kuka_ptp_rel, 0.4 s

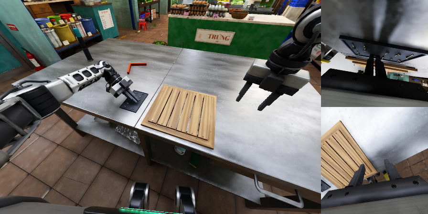R joints 85 62 -70 114 -86 105 -93, 391 -269 930, 0 0 -100, -57 -82 0, 54. L joints 68 32 -73 47 -60 89 -103, 517 170 778, -28 -68 -68, 93 -38 0, 6. Torso joints 316. Base. Head 4 48. Camera 118 6 1187, 66 5 -75, 8 -100 0

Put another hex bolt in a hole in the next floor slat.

R: PTP_REL {A1 0.00, A2 0.06, A3 0.01, A4 0.08, A5 0.02, A6 -0.02, A7 0.02}
L: PTP_REL {A1 1.35, A2 1.54, A3 0.41, A4 3.10, A5 0.23, A6 0.36, A7 2.35}
L: GRIP(3.4)
